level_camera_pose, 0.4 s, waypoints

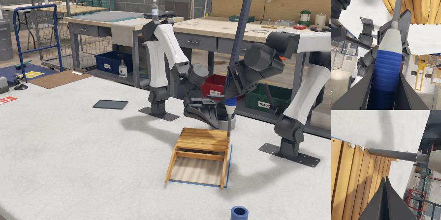R 167 511 1087, 18 51 -84, 28 -85 -45, 3. L 209 397 1079, -66 47 58, -66 1 -75, 37. Camera 618, -1 38 92, 100 2 0
R542628522518551416528415455003 L552599520434547558434501425037

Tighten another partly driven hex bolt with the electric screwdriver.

R542628522518551416528415455002 L551600519435548559434503425027
